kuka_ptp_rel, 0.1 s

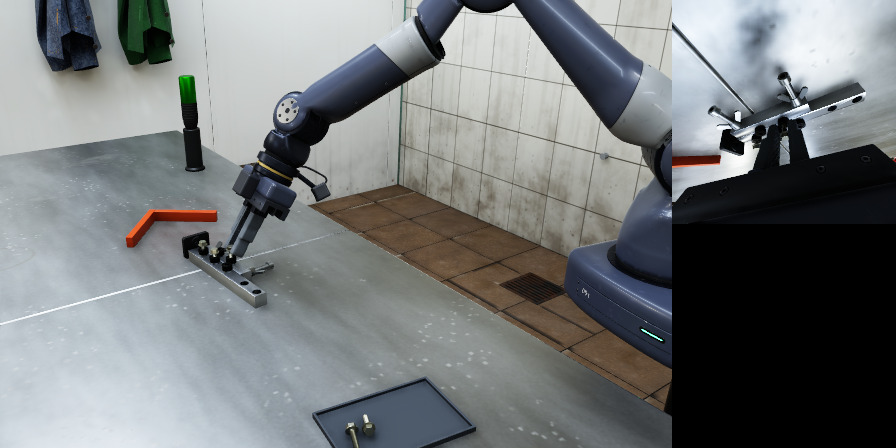R joints 37 57 66 37 38 -71, 624 -316 809, 53 7 -84, -14 99 -1, 14. Torso joints 430. Base. Camera 814 557 1218, -35 -85 -39, -92 38 0

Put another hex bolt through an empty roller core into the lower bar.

PTP_REL {A1 0.00, A2 0.12, A3 0.05, A4 0.14, A5 -0.14, A6 -0.17}
GRIP(0.0)
